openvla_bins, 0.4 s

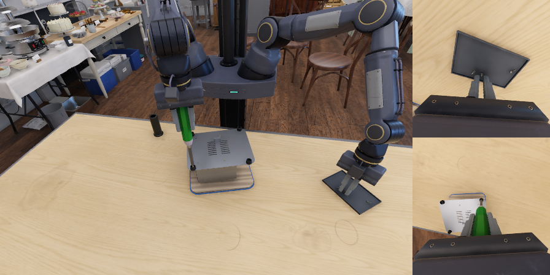R -56 -32 573, 8 75 66, -99 13 -2, 27. L 459 171 703, -13 84 53, 64 48 -61, 9. Camera 657, -8 -75 -66

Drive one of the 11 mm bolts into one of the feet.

128 131 130 128 128 128 0 128 133 132 128 129 127 23
